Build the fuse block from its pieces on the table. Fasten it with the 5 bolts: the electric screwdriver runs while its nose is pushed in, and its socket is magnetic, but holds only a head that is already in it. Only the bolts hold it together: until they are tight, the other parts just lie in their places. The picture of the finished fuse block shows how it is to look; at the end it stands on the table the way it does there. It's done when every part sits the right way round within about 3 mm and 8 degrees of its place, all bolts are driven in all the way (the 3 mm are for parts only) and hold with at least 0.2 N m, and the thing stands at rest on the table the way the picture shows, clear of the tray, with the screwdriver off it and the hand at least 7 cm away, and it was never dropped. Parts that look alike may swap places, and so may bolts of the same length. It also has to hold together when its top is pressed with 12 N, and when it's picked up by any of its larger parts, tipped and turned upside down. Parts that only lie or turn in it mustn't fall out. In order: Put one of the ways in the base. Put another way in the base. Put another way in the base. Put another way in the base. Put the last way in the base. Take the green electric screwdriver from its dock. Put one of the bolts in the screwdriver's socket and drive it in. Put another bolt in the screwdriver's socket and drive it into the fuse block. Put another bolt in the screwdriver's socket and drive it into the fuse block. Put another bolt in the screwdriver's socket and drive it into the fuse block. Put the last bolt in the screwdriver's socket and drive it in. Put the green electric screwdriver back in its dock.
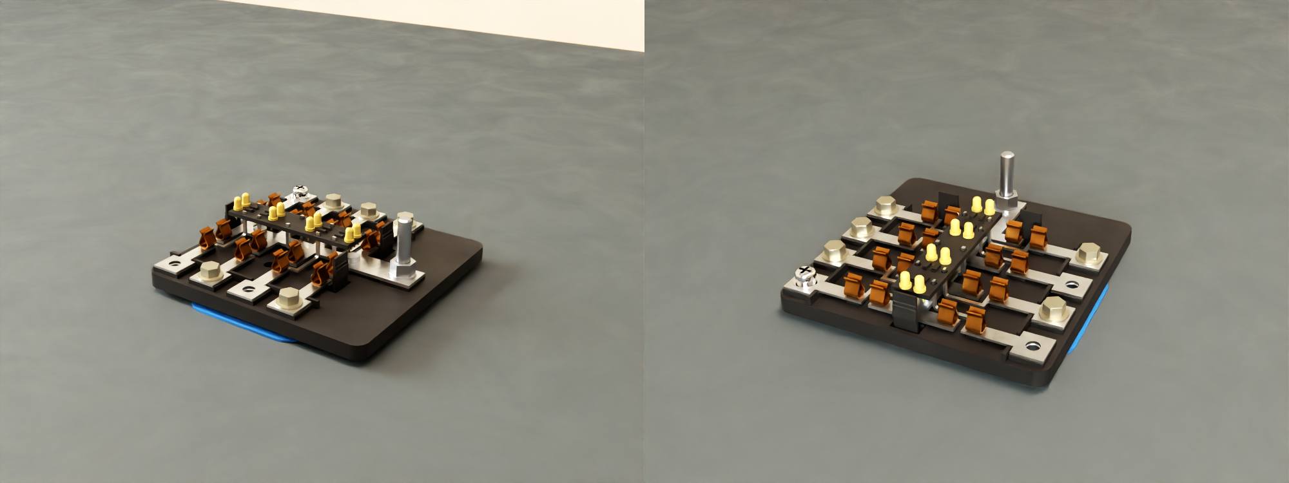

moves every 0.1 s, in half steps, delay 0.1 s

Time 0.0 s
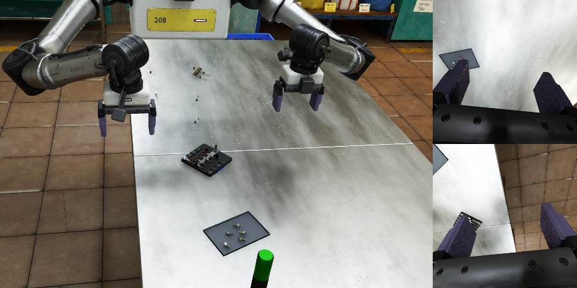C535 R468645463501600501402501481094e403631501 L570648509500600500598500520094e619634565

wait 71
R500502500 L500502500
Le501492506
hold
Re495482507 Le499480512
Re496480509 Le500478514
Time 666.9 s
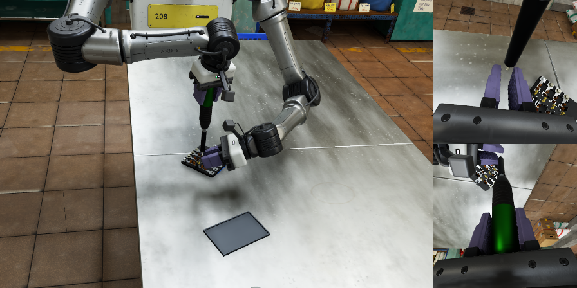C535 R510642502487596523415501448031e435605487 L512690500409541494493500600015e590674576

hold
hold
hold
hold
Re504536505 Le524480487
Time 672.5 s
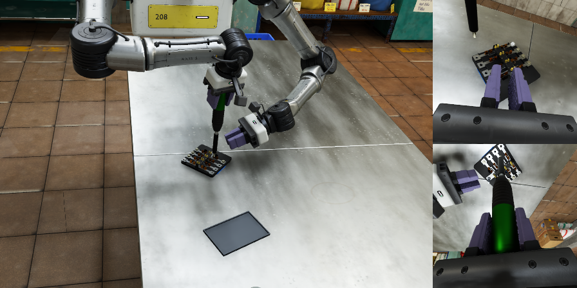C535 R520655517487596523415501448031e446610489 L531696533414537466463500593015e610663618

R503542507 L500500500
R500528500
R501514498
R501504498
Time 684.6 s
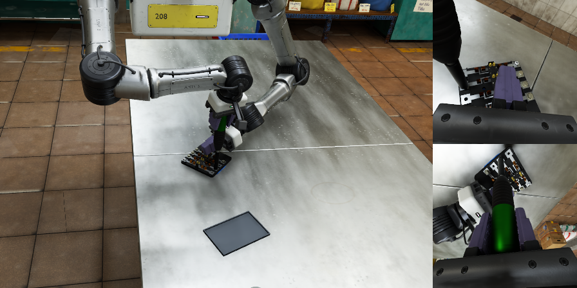C535 R522672519486596523414500448031e448629494 L512702528425536444440500580000e589677623

hold
hold
hold
Le486506510
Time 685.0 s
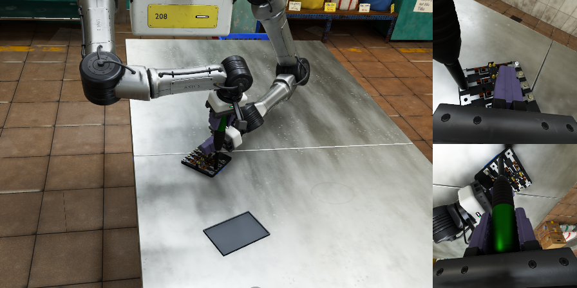C535 R522672519486596523414500448031e448629494 L512702528425535444440500580000e590676623

hold
hold
hold
hold
hold
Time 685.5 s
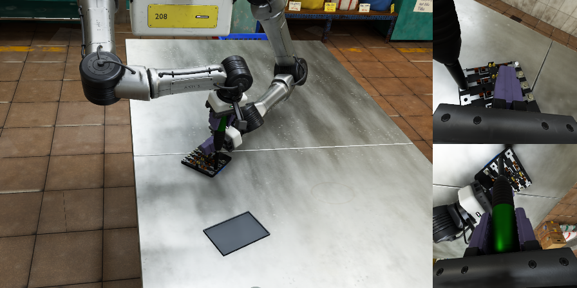C535 R522672519486596523414500448031e448629494 L512702528425535444440500580000e588677624

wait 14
R499506502
R499498502
R499490502
R499488502
R499486502
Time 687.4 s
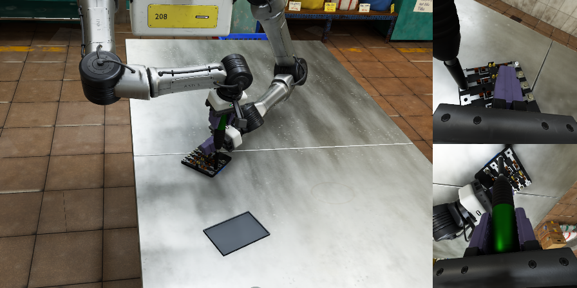C535 R522671520487597523414501448031e448629494 L512702528425535444440500580000e588677624

R500484500
R500490500
hold
R502498501
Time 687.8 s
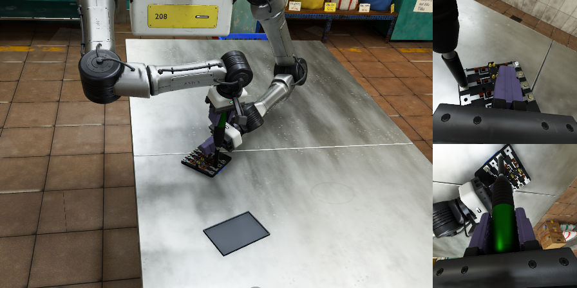C535 R521669520486596523414500448031e448628494 L512702528425536444440500580000e588677624

hold
hold
Re499514504
hold
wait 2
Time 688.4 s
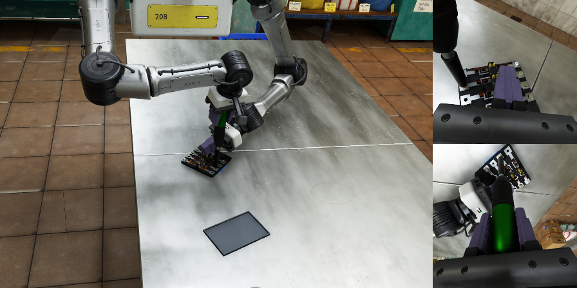C535 R521669520487596523414500448031e448630494 L512702528425535444440500580000e588678624

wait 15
R501494498 L503504502
R501482498503500500500 L503494502
R503468500 L512482511
R503462500 L532474525
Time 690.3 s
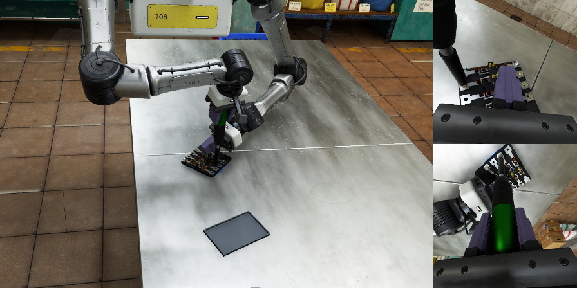C535 R522666520487596524414501448031e448629494 L513701529425536444440500580000e588677625

R503464500 L550476537
R503472500 L561482543
R500480500 L552488537
L528496520
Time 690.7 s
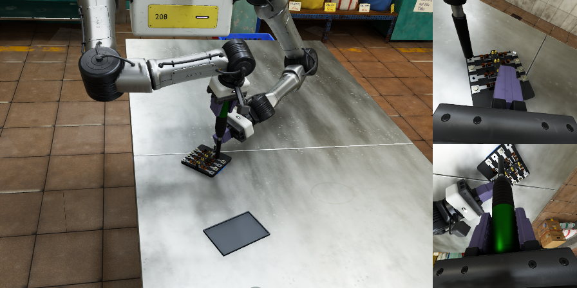C535 R522660520487596524414501448031e449626493 L523697536426537444440500580000e597670630

L507498505
hold
hold
Re502508504
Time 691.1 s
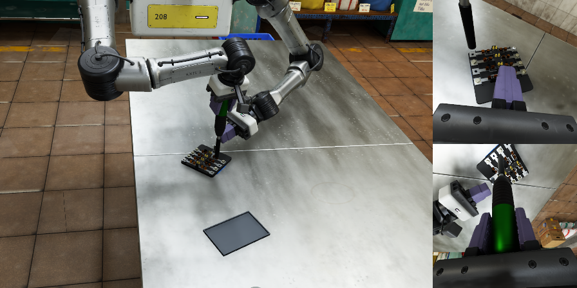C535 R522660519487596524414501448031e449625493 L524697537425537444440500580000e601666632

hold
hold
hold
hold
hold
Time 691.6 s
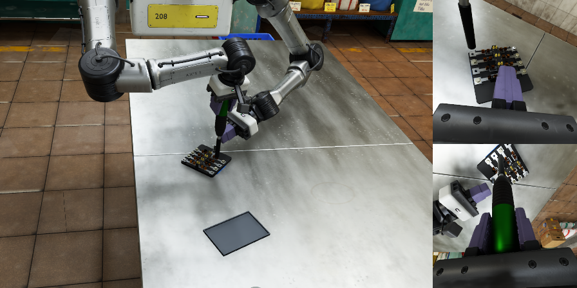C535 R522660520487596524414501448031e449627493 L525697537425537444440500580000e601666632

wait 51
R501492498 L500496500500500500540
R501484498e502480494 L500486500500500500540
R501466498e502454487 L503472500500500500540
R500446497e502426480 L511454498502502497540
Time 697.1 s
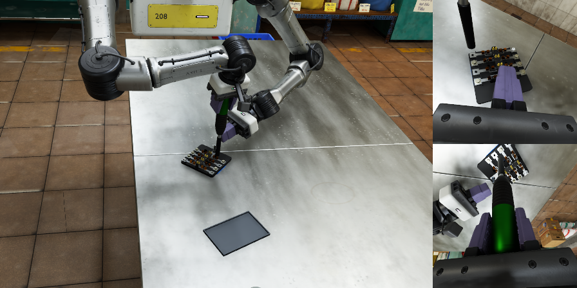C535 R522657520487596524414501448031e449622492 L525694538425537444440500580008e602666632

R503432482e500400476 L527444497506508492540
R506428460e498398482 L545438495509514487540
R510438434498500499500 L559442493511518484540
R513458416 L565448492511520481540
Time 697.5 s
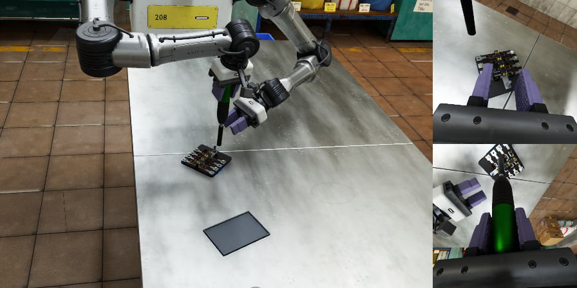C535 R523643512487596524414501448031e449604488 L533682537425546453447500585044e612658628

R511482408 L563458493512520479540
R511490405 L562458495511520478540
R512496403 L563460493511522478533
R512498403 L566458493509522480500
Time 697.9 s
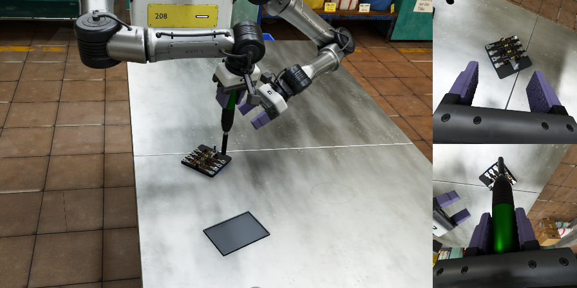C535 R525641493487596524414501448031e450602489 L546673536427560468460500591080e624644619

R511500400 L565460492508518481500
R511500400e536482508 L559464493506514485500
R511500408497500500500 L546472493504510488500e518466488
R510500419 L532480496503508492500
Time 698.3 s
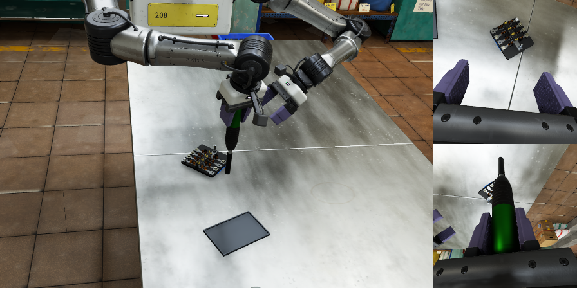C535 R527641476487596524414501448031e455600490 L557666534431569478469499595094e630634615

R507506441 L516492499
R505504462 L506494499
R504506481
R501504491 L500500500
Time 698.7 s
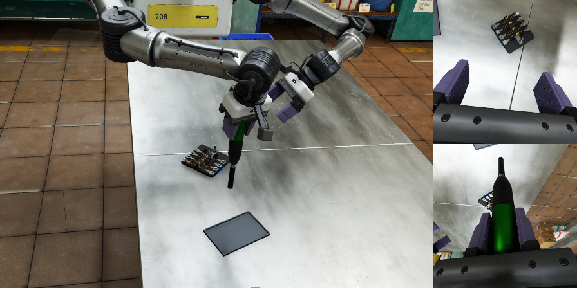C535 R528642464487596523414501448031e463600492 L560665534432571480471499596094e632632614

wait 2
R500498500
hold
B506500500
B517500500
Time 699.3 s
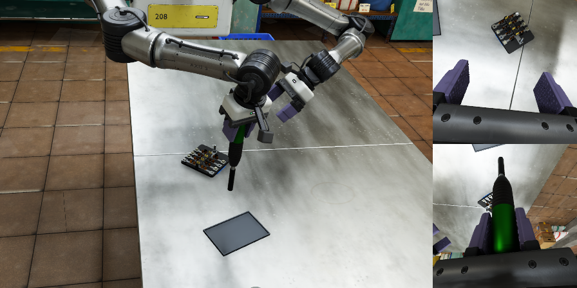C535 R528642464487596523414501448031e463600492 L560665534432571480471499596094e632631614

B531500500
L501498491498500499500 B543499500
B553499500
B561499499
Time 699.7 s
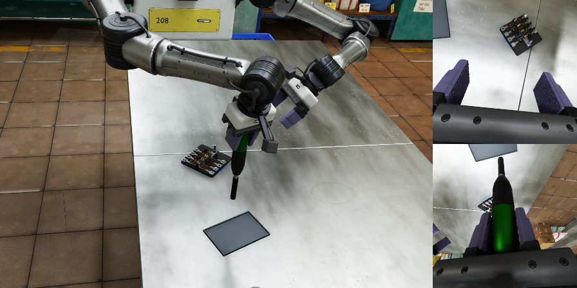C535 R531642451487596523414501448031e466600476 L563665521433571480471500596094e635631598

B566499499
B568499500
B568500500
B565500500
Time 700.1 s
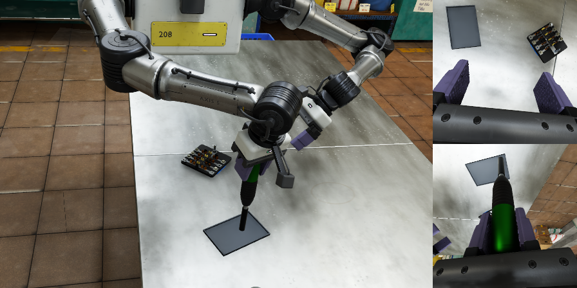C535 R536642424487596523414501448031e471600449 L568665494432571480471500596094e640631571

L502500501 B559499499
B551499500
B541500500
B530500500
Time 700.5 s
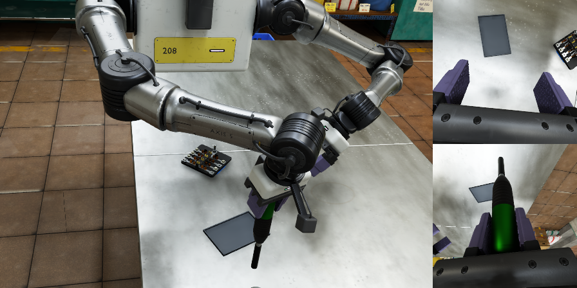C535 R540642401487596523414501449031e475600428 L572664470432571480472500596094e644631549

B517500500
hold
hold
hold
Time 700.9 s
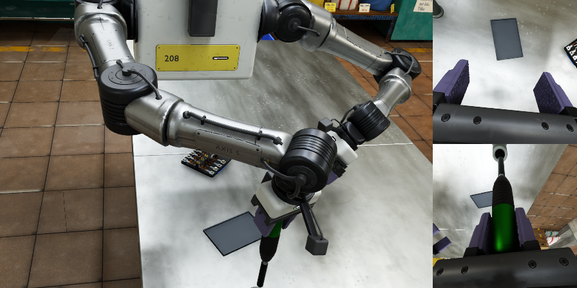C535 R542642395487596523414501448031e476600423 L574665465432571480472500596094e645631545

hold
hold
hold
hold
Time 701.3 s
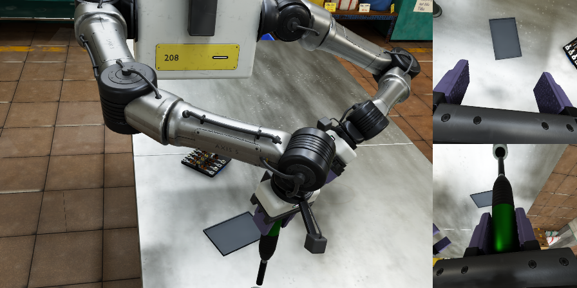C535 R542642395487596523414501448031e476600423 L574665465432571480472500596094e645631545

hold
hold
hold
hold
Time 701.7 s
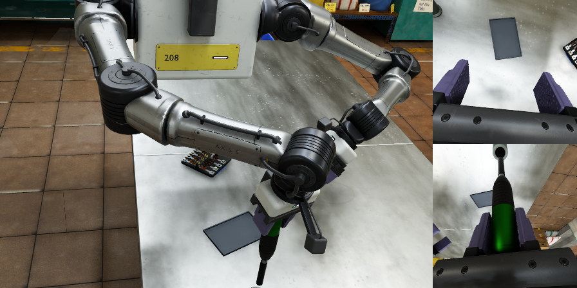C535 R542642395487596523414501448031e476600423 L574665465432571480472500596094e645631545

R500500500
R501506498
R501514498
R501516498
R501514498
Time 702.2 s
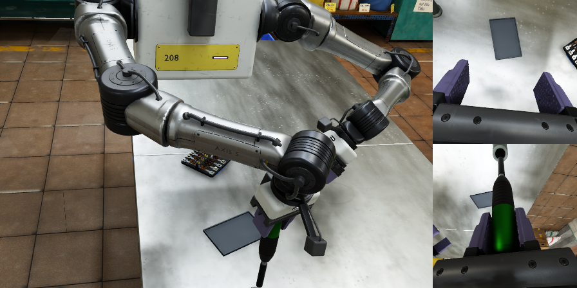C535 R542644395487596523414501448031e476601424 L574665465433571480472500596094e645631545

R501508498
hold
hold
hold
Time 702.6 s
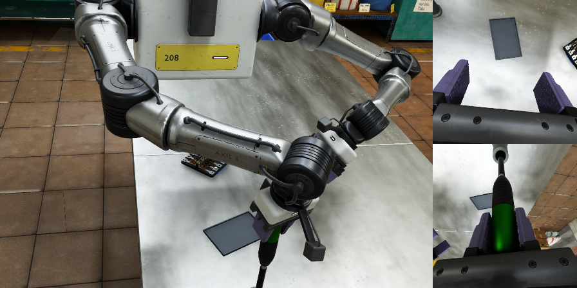C535 R542646395487596523414501448031e477602424 L574665465432571480472500596094e645631545

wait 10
R500504500
R499530502502500501500
R499554502
R499566502
R500562500
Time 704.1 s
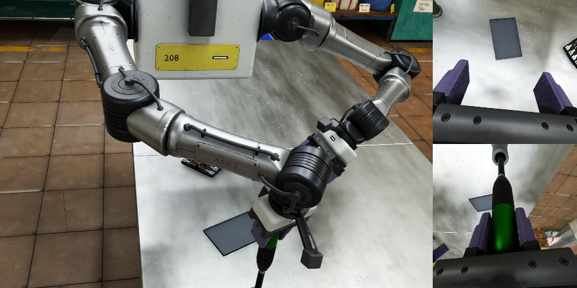C535 R542652395486596524414501449031e477605424 L574665465433571480472500596094e645631545

R501556498
R501552498
R500546500
R500540500
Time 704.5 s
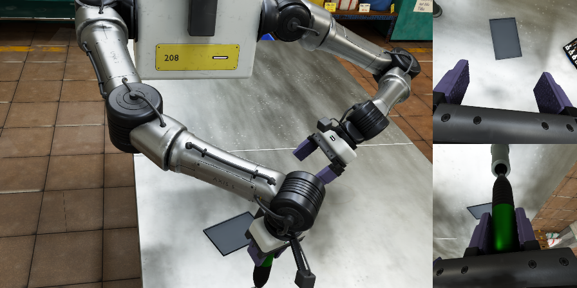C535 R542665395486596524414501448031e478613426 L574665465433571480472500596094e645631545

R500530500
R501522498
R501510498
hold
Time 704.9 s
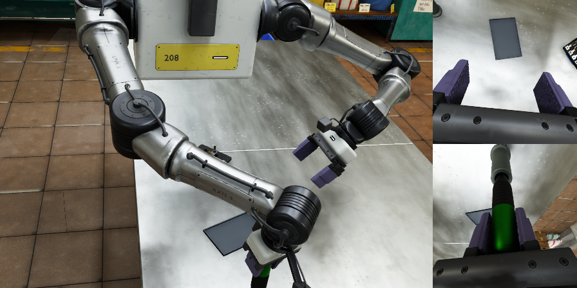C535 R542672395486596524414501448031e480616427 L574665465433571480472500596094e645631545

hold
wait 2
R498500499
R498506499498500499529
R498508499
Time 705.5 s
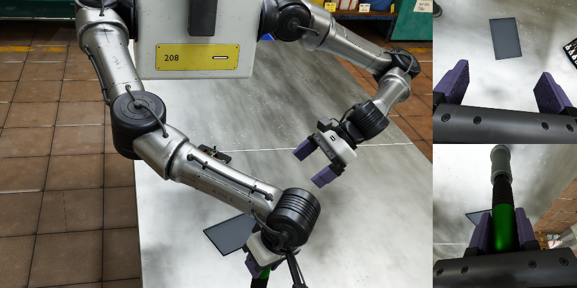C535 R542672395486596524414501448031e479616427 L574665465432571480472500596094e645631545

hold
hold
hold
hold
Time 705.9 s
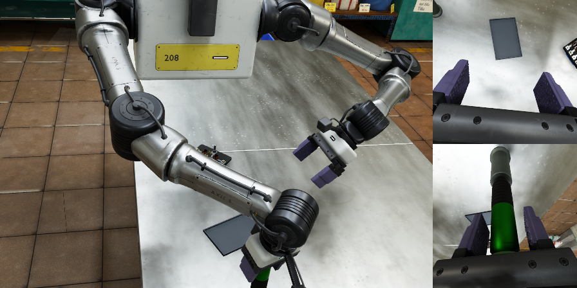C535 R541673395487596523414501448056e479617427 L574665465433571480472500596094e645631545

hold
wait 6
R500494500500498500534
R500482500
R501462498
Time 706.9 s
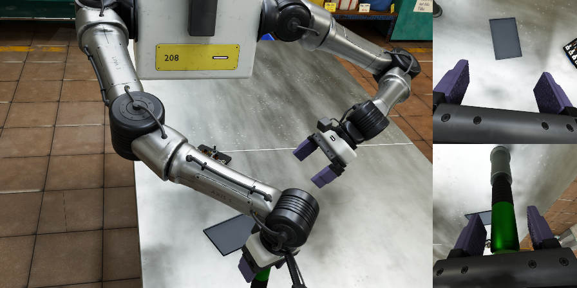C535 R542672395487596523415501448060e479616427 L574665465432571480472500596094e645631545

R501442498498496499500
R494422501497490498500
R484406506495484497500
R462410512492480494500e432452472
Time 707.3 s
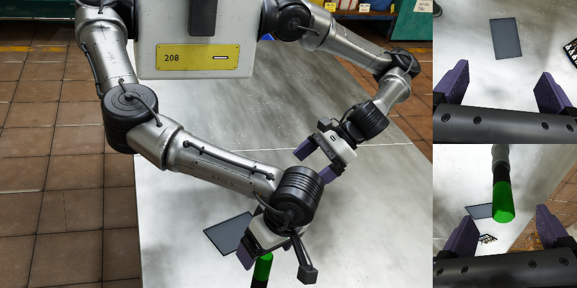C535 R541659395487597521417501444087e476611425 L574665465433571480472500596094e645631545

R440424523490476493500
R417450532491474491500
R403474537491470491500
R399488539492468490500
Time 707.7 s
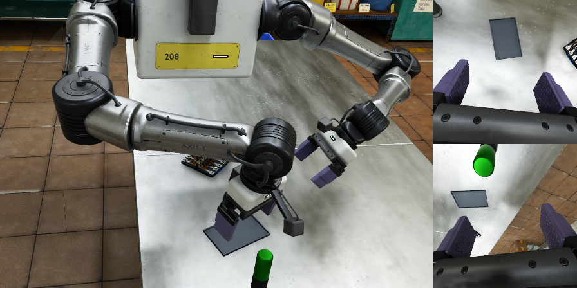C535 R528645400489599511428500430094e458604419 L574665465432571480472500596094e645631545

R399494539492468490500
R398496538494468488500
R398498538494466488500e375500517
R398498538495466487500
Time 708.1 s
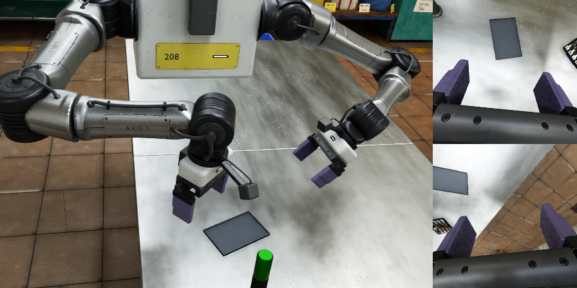C535 R507643408496600503446500416094e432605419 L574665465432571480472500596094e645631545

R400498538495468487500
R399498539496468488500
R399498539496470488500
R396496540496472488500
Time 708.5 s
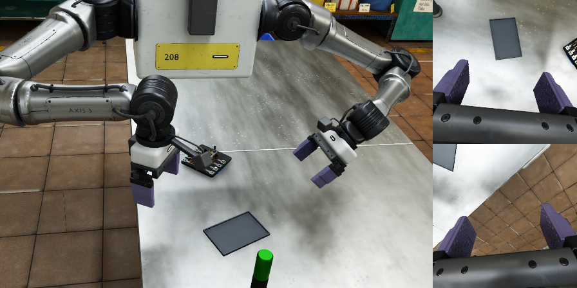C535 R487643416505600499467500406094e407605426 L574665465432571480472500596094e645631545

R396496540498474489500
R403496537499478492500
R417498532500482493500
R435500523501488496500
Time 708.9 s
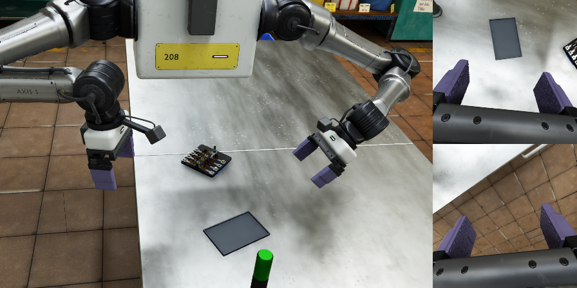C535 R465642424513599498485500401094e379605444 L574665465432571480472500596094e645631545

R458498515500492497500
R477498508
R490500503
hold
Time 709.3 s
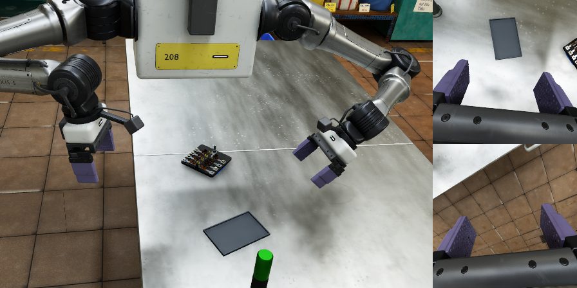C535 R459642426515599498489500401094e374604450 L574665465432571480472500596094e645631545

hold
hold
hold
hold
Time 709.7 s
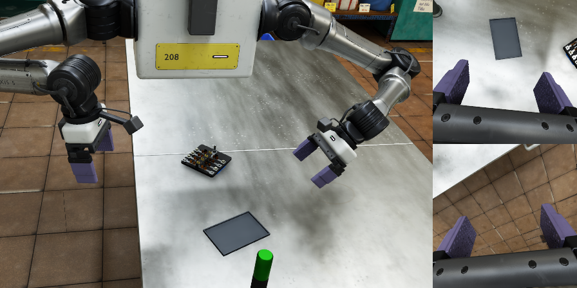C535 R459642426515599499489500401094e374604450 L574665465432571480472500596094e645631545

hold
hold
hold
hold
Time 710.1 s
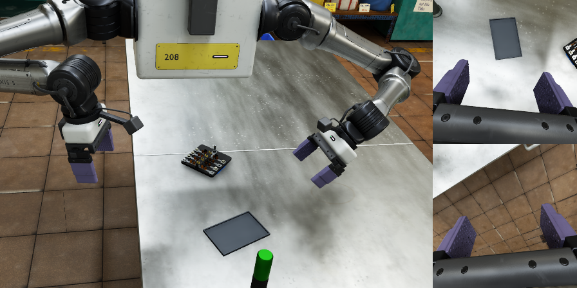C535 R459642426515599499489500401094e374604450 L574665465432571480472500596094e645631545

done
